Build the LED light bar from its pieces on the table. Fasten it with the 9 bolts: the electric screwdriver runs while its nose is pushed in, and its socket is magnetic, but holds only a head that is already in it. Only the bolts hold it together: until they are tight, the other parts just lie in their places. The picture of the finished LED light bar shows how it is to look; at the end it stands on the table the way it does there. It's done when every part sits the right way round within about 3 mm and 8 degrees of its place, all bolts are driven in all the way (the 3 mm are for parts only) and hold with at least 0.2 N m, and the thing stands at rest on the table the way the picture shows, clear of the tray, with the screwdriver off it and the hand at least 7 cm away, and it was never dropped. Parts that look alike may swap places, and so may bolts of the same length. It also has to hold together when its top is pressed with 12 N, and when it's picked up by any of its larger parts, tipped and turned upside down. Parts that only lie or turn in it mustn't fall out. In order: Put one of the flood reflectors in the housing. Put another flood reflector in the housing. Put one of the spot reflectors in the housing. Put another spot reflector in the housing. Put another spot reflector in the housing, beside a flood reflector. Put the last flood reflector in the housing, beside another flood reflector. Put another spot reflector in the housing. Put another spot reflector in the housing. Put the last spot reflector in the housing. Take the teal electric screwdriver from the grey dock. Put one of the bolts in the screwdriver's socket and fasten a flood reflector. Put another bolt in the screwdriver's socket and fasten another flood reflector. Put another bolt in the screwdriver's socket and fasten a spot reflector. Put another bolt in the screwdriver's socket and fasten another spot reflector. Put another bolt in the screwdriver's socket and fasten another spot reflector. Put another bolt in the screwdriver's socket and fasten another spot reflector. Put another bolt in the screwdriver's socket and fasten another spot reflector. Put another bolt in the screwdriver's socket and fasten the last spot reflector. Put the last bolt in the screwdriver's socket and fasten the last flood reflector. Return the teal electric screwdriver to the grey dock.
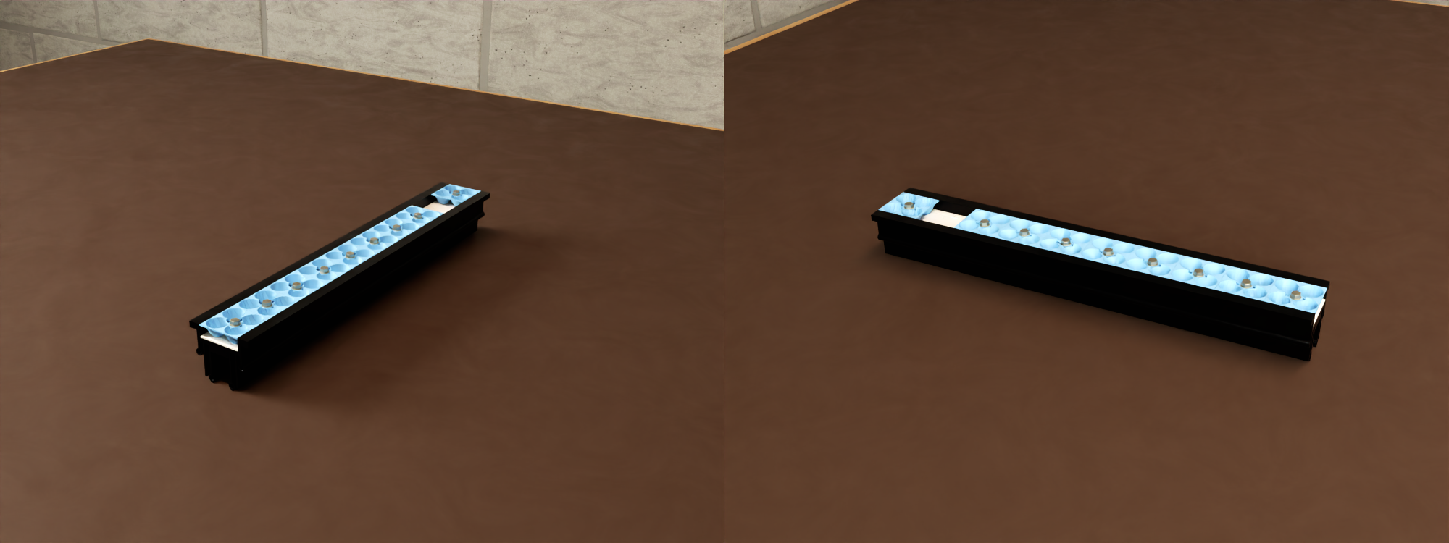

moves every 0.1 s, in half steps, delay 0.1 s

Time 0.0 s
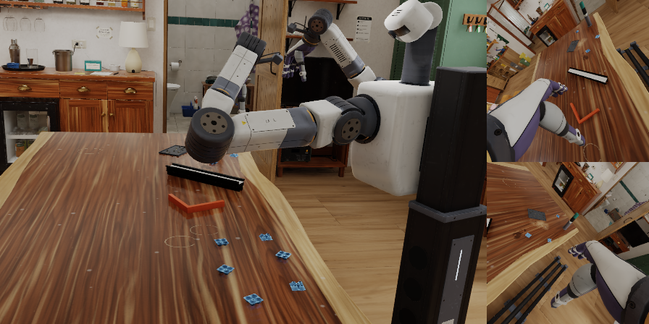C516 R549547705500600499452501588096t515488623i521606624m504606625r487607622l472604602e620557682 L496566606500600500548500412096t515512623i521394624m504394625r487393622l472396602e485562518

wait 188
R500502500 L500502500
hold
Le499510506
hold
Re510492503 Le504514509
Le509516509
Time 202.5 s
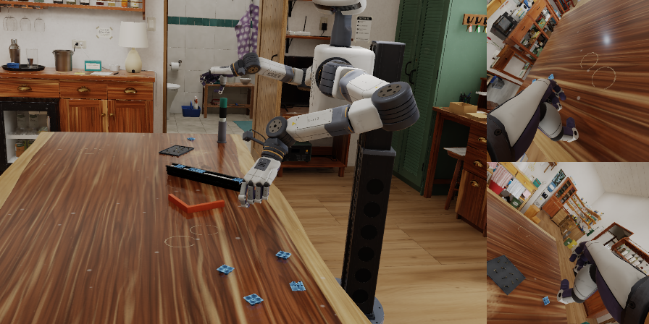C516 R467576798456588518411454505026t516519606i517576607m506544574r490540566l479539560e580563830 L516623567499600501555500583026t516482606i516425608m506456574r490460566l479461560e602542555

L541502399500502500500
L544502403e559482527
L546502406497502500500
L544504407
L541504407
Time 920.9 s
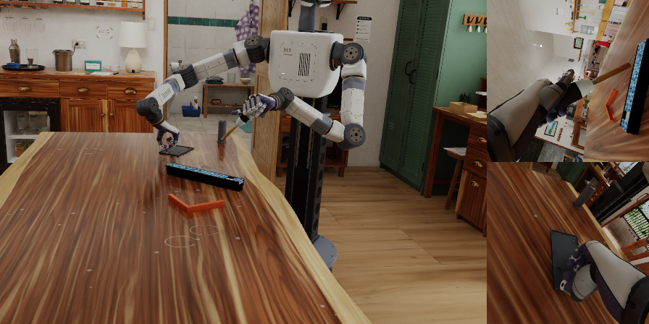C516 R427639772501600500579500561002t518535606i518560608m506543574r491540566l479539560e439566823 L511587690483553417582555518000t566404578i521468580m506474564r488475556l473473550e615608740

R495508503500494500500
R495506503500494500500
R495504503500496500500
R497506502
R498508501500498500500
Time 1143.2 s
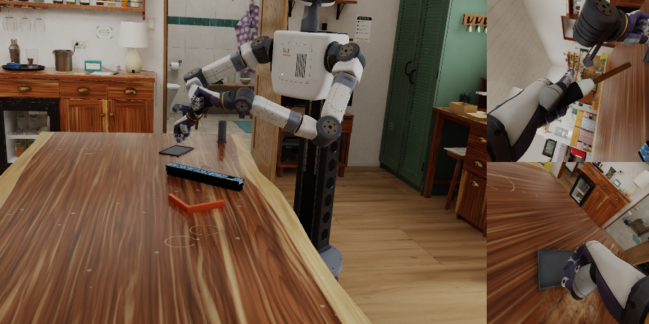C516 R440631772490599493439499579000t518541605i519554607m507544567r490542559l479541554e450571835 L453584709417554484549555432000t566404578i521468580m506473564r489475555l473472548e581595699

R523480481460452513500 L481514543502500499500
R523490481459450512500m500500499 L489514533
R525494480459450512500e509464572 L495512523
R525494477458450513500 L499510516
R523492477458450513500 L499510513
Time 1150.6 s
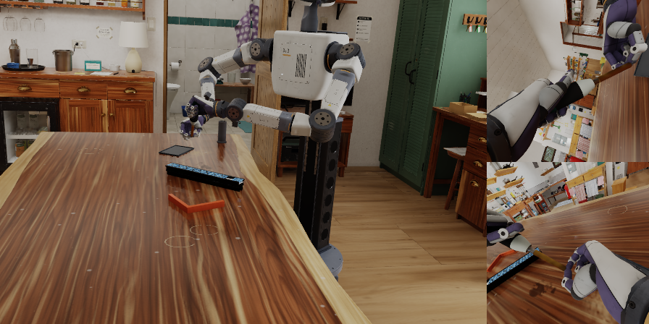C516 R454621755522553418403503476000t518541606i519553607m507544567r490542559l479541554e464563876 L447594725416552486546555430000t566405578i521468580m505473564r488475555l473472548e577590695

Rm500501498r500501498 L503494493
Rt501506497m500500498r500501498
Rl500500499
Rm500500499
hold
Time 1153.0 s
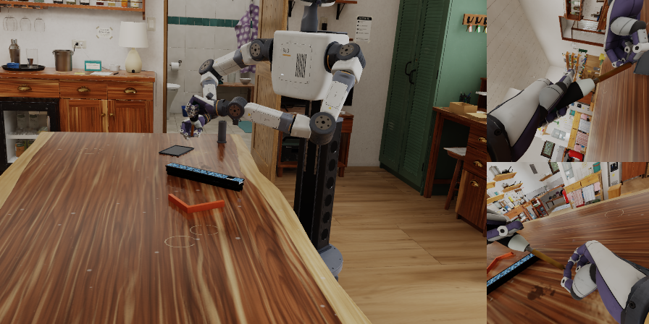C516 R454621755518553417402500479000t519540606i519553607m507545563r490543556l478542551e465565876 L447594724418554484549554432000t566404578i521468580m506473564r489475555l473472548e577592697

hold
hold
hold
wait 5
Rt500503499i501498499
Rt500499500i500501500
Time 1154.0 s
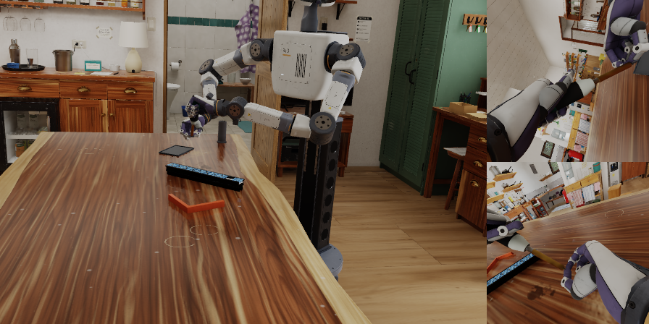C516 R454621755518553417402500479000t519540606i519553607m507545563r490543556l478542551e465565876 L447594724418554484549554432000t566404578i521468580m506473564r489475555l473472548e577592697

Rt500497500i500502500
R502500499t500495500i499505500
Rt499487500i498512500m500499503r500499502l500499501
Rt499484500i498517500m500499507r500497504l500499503
R500500500t498487501i498514500m500499508r500498506
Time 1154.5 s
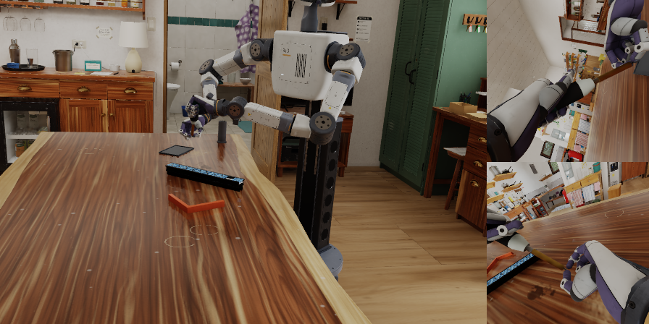C516 R454621755518553417402500479001t518535606i519558607m507544563r490543556l478541551e465565876 L448594724418554484549554432000t566404578i521468580m506473564r489475555l473472548e577592697

Rt499492501m499500506r500499504l501499506
Rt499497500m499500505r500500502l501500504
Rr500500502l500500503
Rr500500502l500500502
Rr500500502
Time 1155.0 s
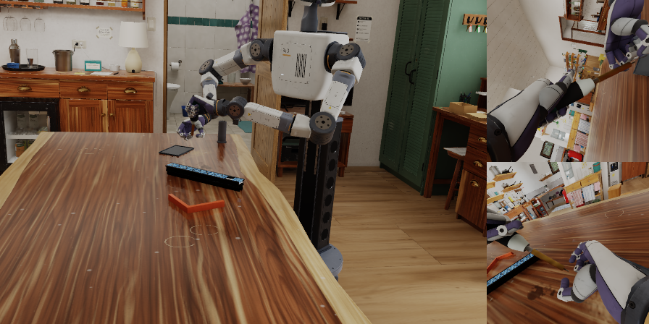C516 R454621755518553417402500479021t517522606i517572607m506543574r490540563l478540558e465565876 L448594724418555484549554432000t566404578i521468580m506473564r489475555l473472548e577592697

Rr500500502 L500496497
Rr500500502 L501492494
Rr500500502l501499501 L503486490
L505482487
R506500488502498499500 L510480476499498498500
R517500468503496500500e506532484 L518476463493494497500
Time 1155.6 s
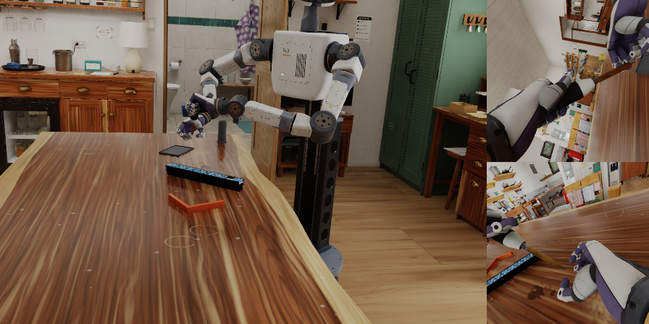C516 R454621755518553417402500479021t517522606i517572607m506543574r490540566l479539560e465565876 L448592723418555484549554432000t566404578i521468580m506473564r489475555l473472548e578591695

R527500441504492502500 L528472450488490496500
R536500420505490504500 L540472439484486494500
R540498408507488503500 L549478431481484491500
R541498407507486503500 L553488426480482490500
R543496408507486503500 L553494423480482490500
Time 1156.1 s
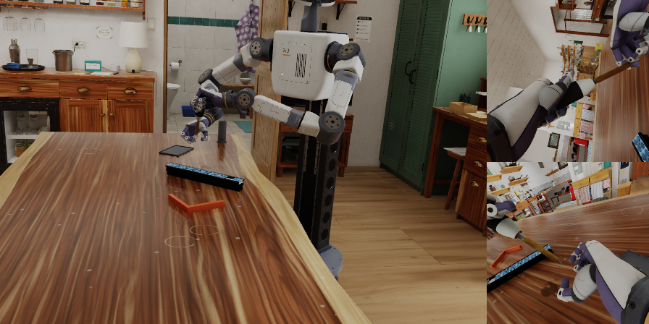C516 R461622740524556421404500472021t517522606i517572607m506543574r490540566l479539560e465577864 L456586709422555470558544431000t566404578i521468580m506473564r489475555l473472548e585590692

R544494407507486503500e485536410 L550496422482482488500
R545494404507488503500 L550496422481482487500
R545496401507488503500e493528397 L551498424479482488500
R548500402507486503500 L551500424479482488500
R543498405505486504500 L551502424480482490500
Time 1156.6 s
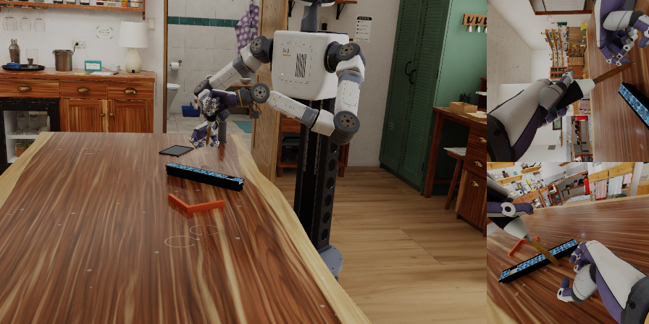C516 R473621715532561428408500460021t517522606i517572607m506543574r490540566l479539560e462587840 L470585688434554448572526435000t566404578i521468580m506473564r489475555l473472548e596588686

R544500407507488503500e502510400 L550502422482480488500
R546502406507488503500 L551502424482480488500
R550502405507486503500 L551500427479482488500e536494492
R549500406505488504500 L550502432480482490500
R543504413505488504500e518492404 L548506436482484488500
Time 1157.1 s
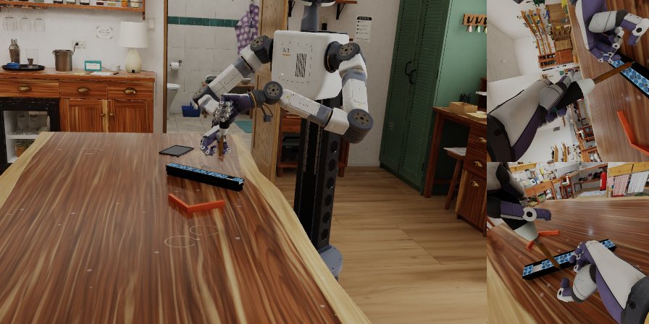C516 R487622688539567437415501448021t517522606i517572607m506543574r490540566l479539560e465590808 L486586665451547427584505447000t566404578i521468580m506473564r489475555l473472548e608585683

R536516420505490504500 L546514440485484489500
R531524429505490504500 L539522445487486489500
R529528440504492502500 L531526451490488490500
R521526458504494502500e521492453 L522522462491490491500
R516520474501496502500e510488469 L515516477
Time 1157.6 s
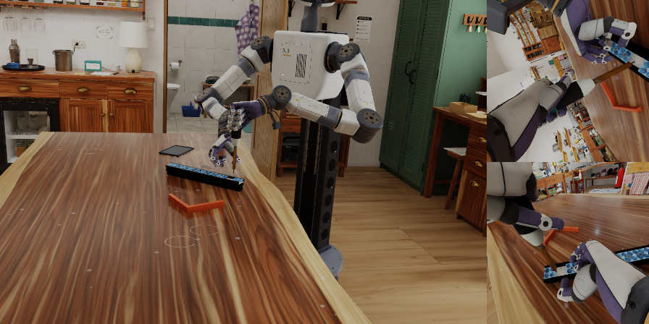C516 R495626670543570443419501441021t517522606i517572607m506543574r490540566l479539560e471588792 L496590651464542417590492457000t566404578i521468580m506473564r489475555l473472548e613584682

R508512487 L507510490498496497500
L503502498
hold
hold
hold
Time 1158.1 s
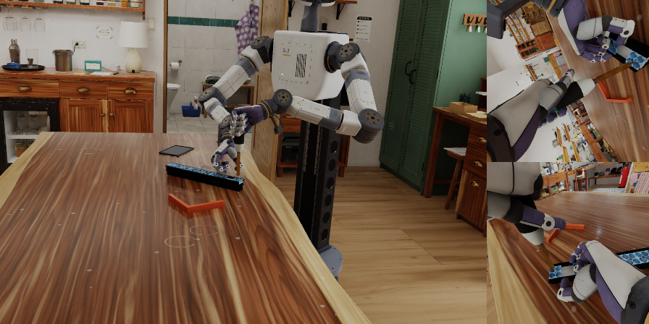C516 R497629667543571444420501439021t517522606i517572607m506543574r490540566l479539560e472587788 L498592648468540414591488460000t566404578i521468580m506473564r489475555l473472548e614585683

hold
hold
hold
L500498500
R500500500
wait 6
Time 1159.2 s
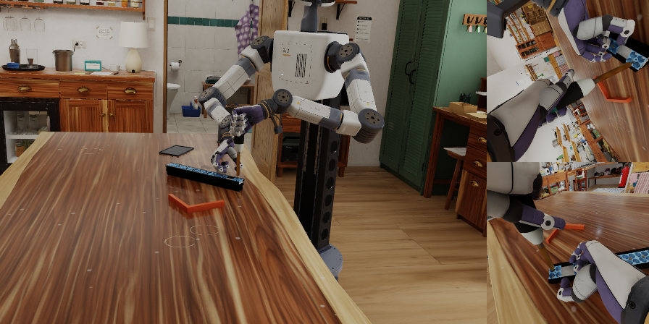C516 R497629667543571444420501440021t517522606i517572607m506543574r490540566l479539560e472587788 L498592647468540414591488460000t566404578i521468580m506473564r489475555l473472548e614585682

hold
hold
hold
hold
hold
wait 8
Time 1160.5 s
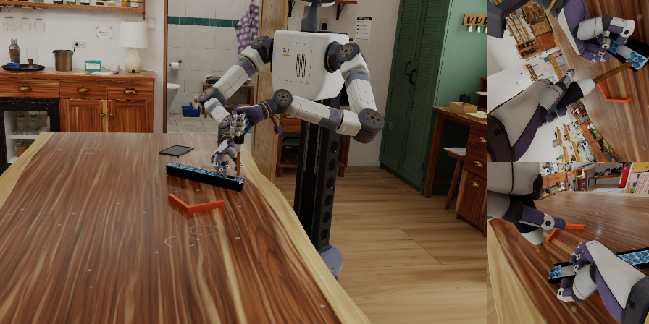C516 R497629667543571444420501440021t517522606i517572607m506543574r490540566l479539560e472587788 L498592647468540414591488460000t566404578i521468580m506473564r489475555l473472548e614585682

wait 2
L500500503
L497502502
L497504502
L498504501
L500506503
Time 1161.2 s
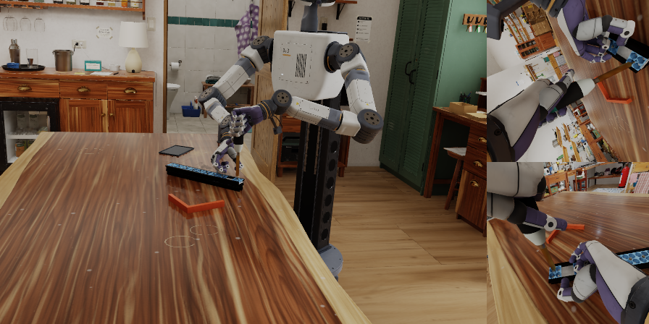C516 R497629667543571444420501440021t517522606i517572607m506543574r490540566l479539560e472587788 L497593648468540414591488460000t566404578i521468580m506473564r489475555l473472548e614585683

L501504502
L501504502
hold
L501502502503500500500
L502502499
hold
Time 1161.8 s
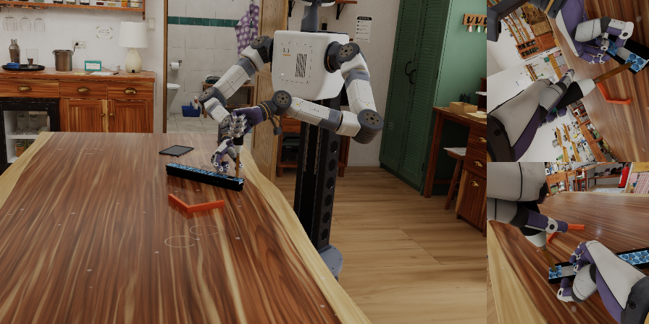C516 R497629667543571444420501440021t517522606i517572607m506543574r490540566l479539560e472587788 L497593648468540414591489460000t566404578i521468580m505473564r489475555l473472548e614585683

L499496498
L497496500
L497498502
L498500504
L501500504
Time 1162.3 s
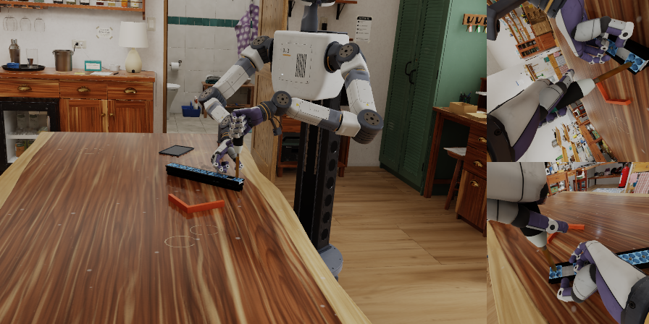C516 R497629667543571444420501440021t517522606i517572607m506543574r490540566l479539560e472587788 L497594648467541415591489460000t566404578i521468580m506473564r489475555l473472548e614585683

L504500502
L506502501500500500500
L503502498
L500502497
L498500497
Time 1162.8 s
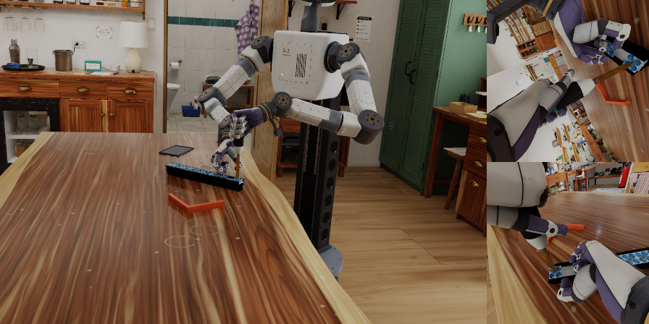C516 R497629667543571444420501440021t517522606i517572607m506543574r490540566l479539560e472587788 L498595648467540414591489460000t566404578i521468580m506473564r489475555l473472548e615586683

L494500499
L497500502
L499502506
L502502506
L503502505
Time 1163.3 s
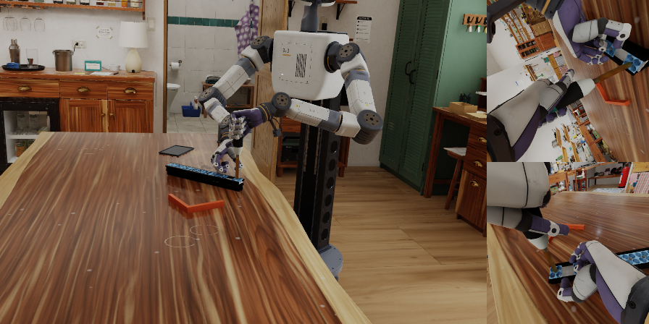C516 R497629667543571444420501440021t517522606i517572607m506543574r490540566l479539560e472587788 L497595648467540414591489460000t566404578i521468580m506473564r489475555l473472548e614586683

L503502500
L500502497
hold
hold
hold
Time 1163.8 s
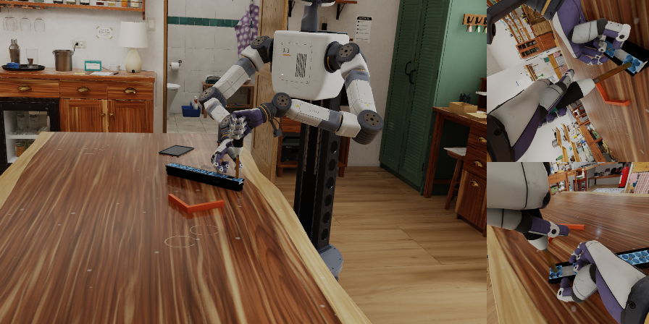C516 R497629667543571444420501440021t517522606i517572607m506543574r490540566l479539560e472587788 L497595648467541415591489460000t566404578i521468580m506473564r489475555l473472548e614586684

hold
hold
Le504490492
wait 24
L503500500
hold
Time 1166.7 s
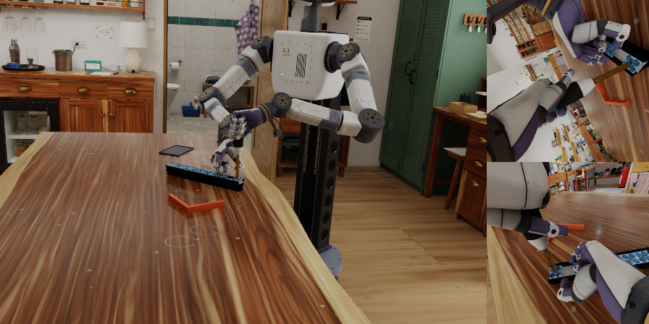C516 R497629667543571444420501440021t517522606i517572607m506543574r490540566l479539560e472587788 L498595648467541415591489460000t566404578i521468580m506473564r489475555l473472548e615585682

L503498498
L501498494
L498498494
L497498495
L494496499
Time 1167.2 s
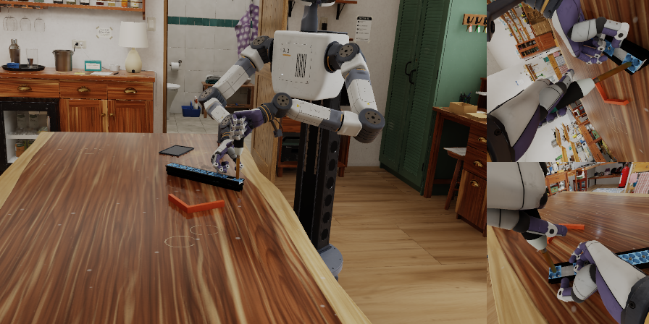C516 R497629667543571444420501440021t517522606i517572607m506543574r490540566l479539560e472587788 L498595647468541415591489460000t566404578i521468580m506473564r489475555l473472548e615584682

L495498503
L500498507
L503498508
L507500503
L506502498
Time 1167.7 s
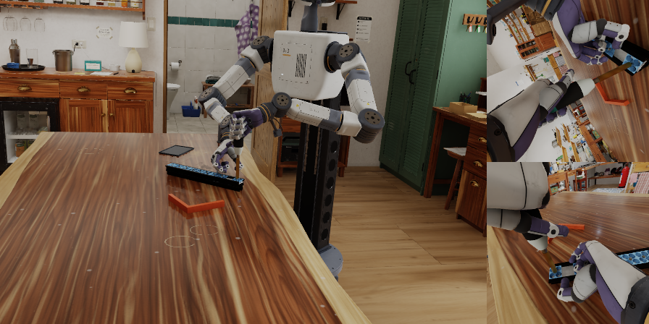C516 R497629667543571444420501440021t517522606i517572607m506543574r490540566l479539560e472587788 L498595648467540414591489460000t566404578i521468580m506473564r489475555l473472548e615585682

L504502495
L498502494
L494502495
L493500497
L495500503
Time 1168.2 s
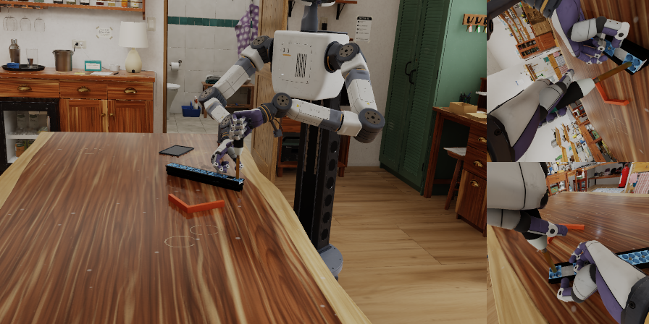C516 R497629667543571444420501440021t517522606i517572607m506543574r490540566l479539560e472587788 L497595647468541415591489460000t566404578i521468580m506473564r489475555l473472548e614584682

L499500508
L503500508
L508500504
L508500497
L504500492
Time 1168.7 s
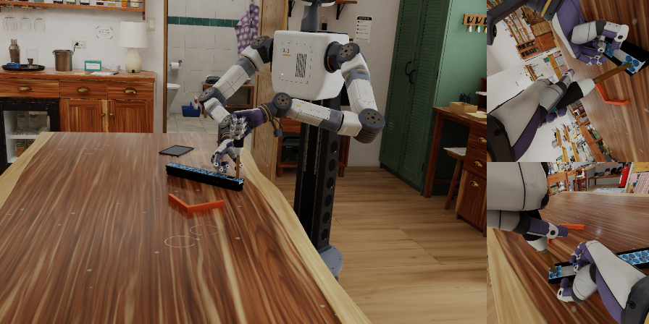C516 R497629667543571444420501440021t517522606i517572607m506543574r490540566l479539560e472587788 L498595648467540414591489460000t566404578i521468580m506473564r489475555l473472548e615585682

L499500491
L495500493
L496500501
L498498504
hold
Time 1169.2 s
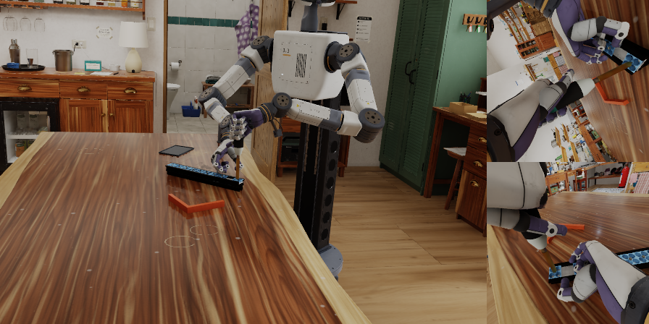C516 R497629667543571444420501440021t517522606i517572607m506543574r490540566l479539560e472587788 L498595647468541415591489460000t566404578i521468580m506473564r489475555l473472548e615584682

hold
L501498502
hold
Le502494496
hold
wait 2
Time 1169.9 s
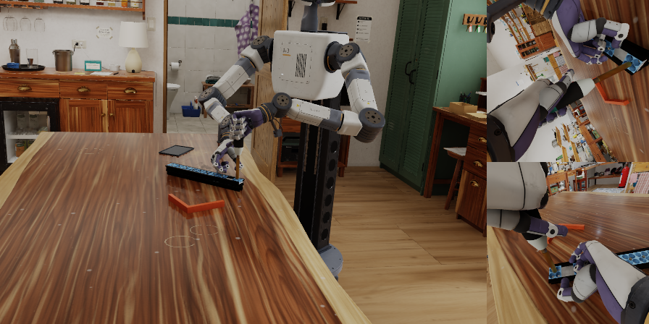C516 R497629667543571444420501440021t517522606i517572607m506543574r490540566l479539560e472587788 L498595648467540414591489460000t566404578i521468580m506473564r489475555l473472548e615584682

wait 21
L501500504
L502502506
L501502502
L500502497
L497502495
L495502496
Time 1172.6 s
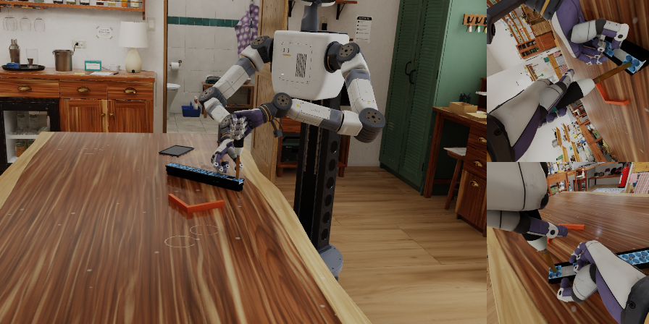C516 R497629667543571444420501440021t517522606i517572607m506543574r490540566l479539560e472587788 L498595648467540414591489460000t566404578i521468580m506473564r489475555l473472548e615584682

L496502501
L498500504
L500500507
L502500506
L505500504
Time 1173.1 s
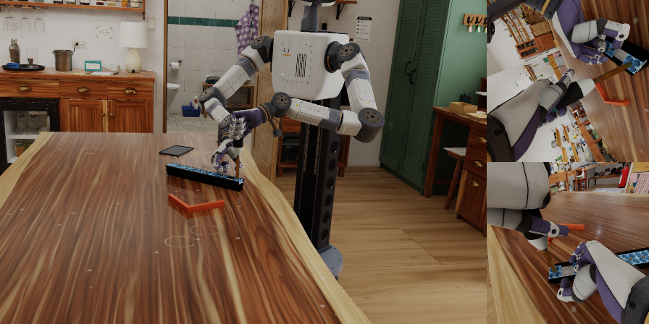C516 R497629667543571444420501440021t517522606i517572607m506543574r490540566l479539560e472587788 L497595648467540415591488460000t566404578i521468580m506473564r489475555l473472548e615584682

L506500498
L503498493
L497500492
L494498495
L493498500
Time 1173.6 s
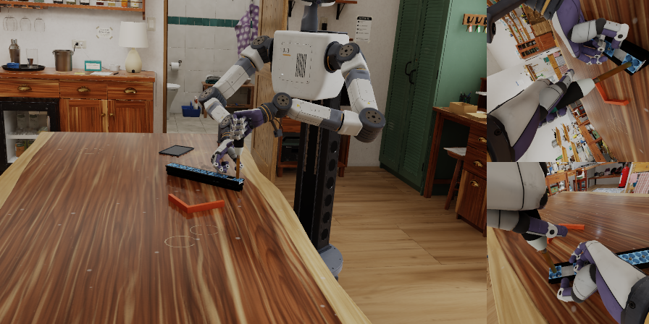C516 R497629667543571444420501440021t517522606i517572607m506543574r490540566l479539560e472587788 L498595648467540415591489460000t566404578i521468580m506473564r489475555l473472548e615584682

L496498505
L499498508
L503498508
L507500503
L508500497
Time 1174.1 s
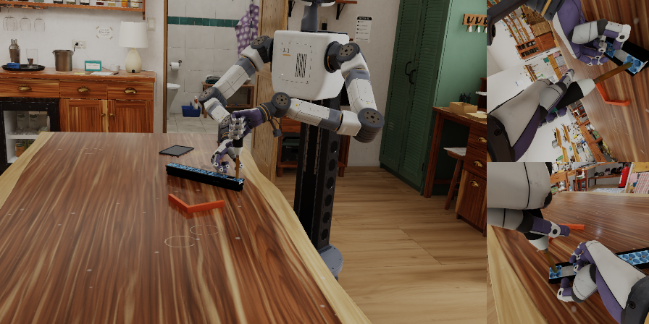C516 R497629667543571444420501440021t517522606i517572607m506543574r490540566l479539560e472587788 L497595648467540414591488460000t566404578i521468580m506473564r489475555l473472548e615584682

L505500494
L498500494
L494500495
L496500501
L500500503
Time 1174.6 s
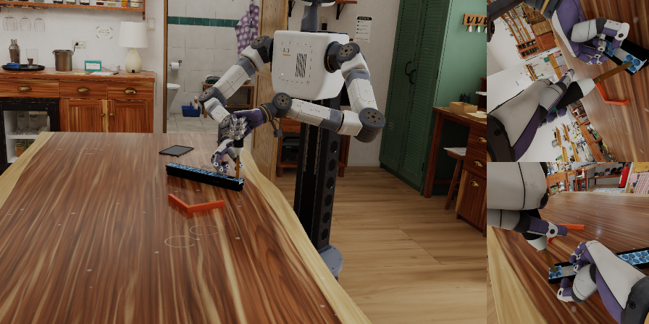C516 R497629667543571444420501440021t517522606i517572607m506543574r490540566l479539560e472587788 L497595647467541415591489460000t566404578i521468580m506473564r489475555l473472548e615584682

L501500504
hold
hold
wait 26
L501500502
L501498504
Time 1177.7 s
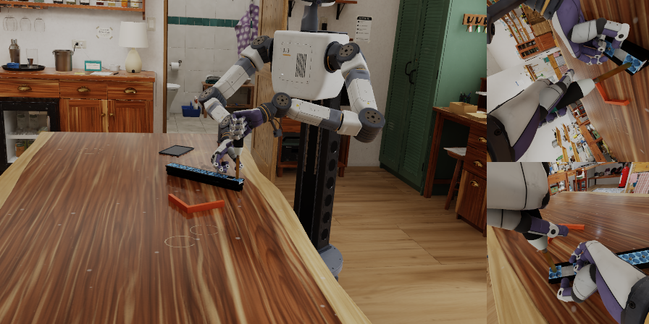C516 R497629667543571444420501440021t517522606i517572607m506543574r490540566l479539560e472587788 L497595648467540414591489460000t566404578i521468580m506473564r489475555l473472548e615584682

hold
L501498502
L500498497
L497498495
L495500496
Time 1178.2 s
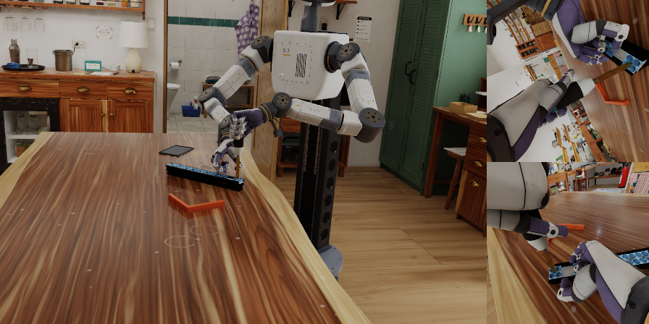C516 R497629667543571444420501440021t517522606i517572607m506543574r490540566l479539560e472587788 L498595648467540414591489460000t566404578i521468580m506473564r489475555l473472548e615584682

L496498501
L499498506
L500498507
L503500508
L507500503
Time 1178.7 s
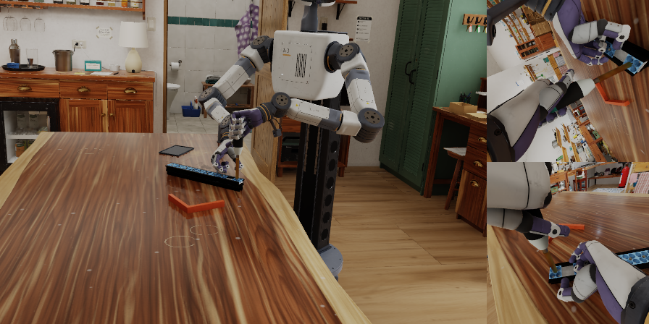C516 R497629667543571444420501440021t517522606i517572607m506543574r490540566l479539560e472587788 L497595648467540414591488460000t566404578i521468580m506473564r489475555l473472548e614584682

L506500498
L501500494
L497500492
L493500497
L494500502
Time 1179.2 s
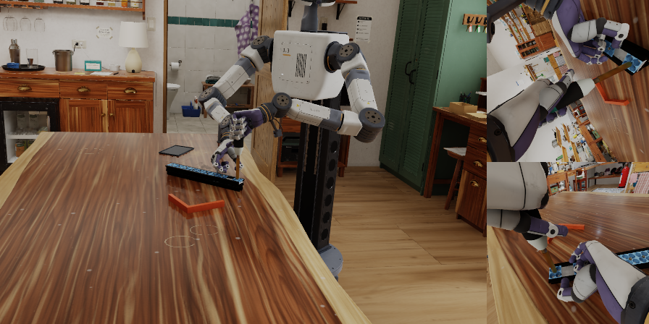C516 R497629667543571444420501440021t517522606i517572607m506543574r490540566l479539560e472587788 L497595648467541415591489460000t566404578i521468580m506473564r489475555l473472548e615584682

L495500506
L500500507
L505500507
L508500501
L507500495
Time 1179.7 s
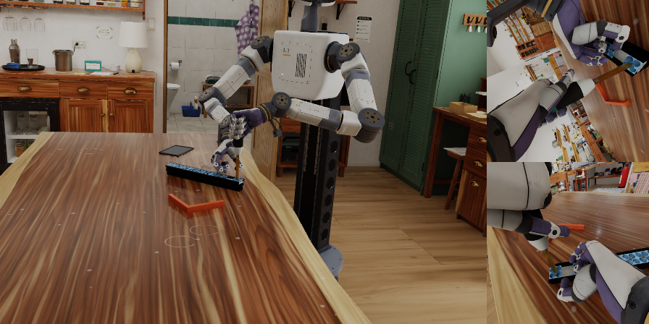C516 R497629667543571444420501440021t517522606i517572607m506543574r490540566l479539560e472587788 L497595649467540414591488460000t566404578i521468580m506473564r489475555l473472548e615584682

L503500493
L497500492
L495500496
L497498502
L499498506
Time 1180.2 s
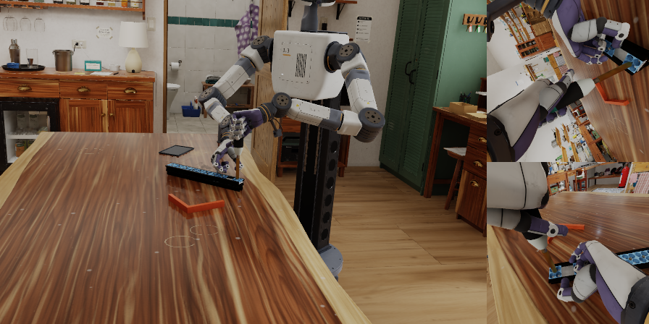C516 R497629667543571444420501440021t517522606i517572607m506543574r490540566l479539560e472587788 L497595648468541415591489460000t566404578i521468580m506473564r489475555l473472548e615584682

hold
hold
hold
hold
hold
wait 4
